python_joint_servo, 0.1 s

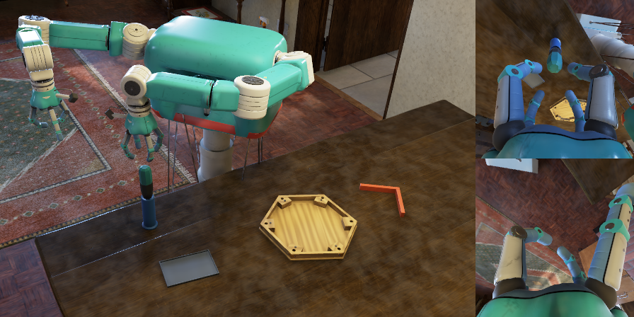R joints 76 79 -58 108 -80 97 -96, 432 -350 279, 1 0 -100, 79 -61 0, 16, tips 0 -15 111, 95 0 110, 0 15 111, -96 0 109. L joints 101 17 -71 75 -82 95 -49, 439 -42 276, 0 2 -100, -61 -79 -1, 56, tips 0 35 123, 34 0 123, 0 -35 123, -35 0 123. Torso joints 434. Base. Camera 1462 579 1104, -77 -26 -58, -35 94 4
right.servo_j([1.320, 1.383, -1.014, 1.882, -1.388, 1.686, -1.675])
right.gripper.move(0.016)
right.move_thumb(0.000, -0.015, 0.111)
right.move_index(0.095, 0.000, 0.110)
right.move_middle(0.000, 0.015, 0.111)
right.move_ring(-0.096, 0.000, 0.109)
left.servo_j([1.770, 0.304, -1.237, 1.307, -1.427, 1.656, -0.853])
left.gripper.move(0.056)
left.move_thumb(0.000, 0.035, 0.123)
left.move_index(0.034, 0.000, 0.123)
left.move_middle(0.000, -0.035, 0.123)
left.move_ring(-0.035, 0.000, 0.123)
torso.move(0.434)
base.move(0.000, 0.000, 0.000)

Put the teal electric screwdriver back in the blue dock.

finish()
